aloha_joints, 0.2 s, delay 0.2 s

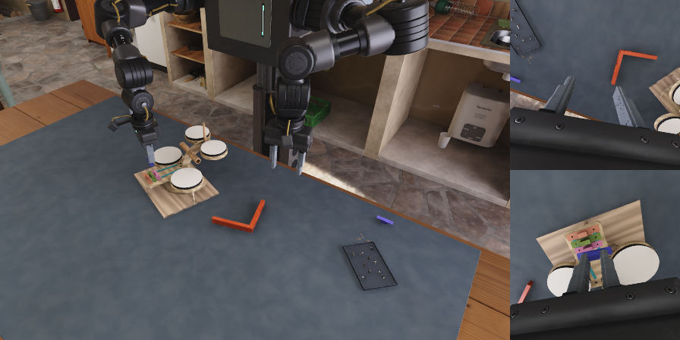R joints 89 4 -113 76 -68 4 8, 554 -70 137, 0 0 -100, -43 -90 0, 17. L joints 110 54 -118 112 -75 6 -21, 470 389 255, 0 0 -100, 23 -97 0, 60. Torso joints 804. Camera 1115 747 823, -64 -45 -62, -58 81 0
[1.915, 0.941, -2.061, 1.950, -1.302, 0.112, -0.358, 0.55, 1.551, 0.078, -1.969, 1.327, -1.181, 0.074, 0.141, 0.15, 0.804]

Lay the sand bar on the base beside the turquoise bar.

[1.905, 0.940, -2.064, 1.948, -1.294, 0.103, -0.359, 0.55, 1.495, 0.018, -2.014, 1.309, -1.125, 0.035, 0.089, 0.10, 0.809]
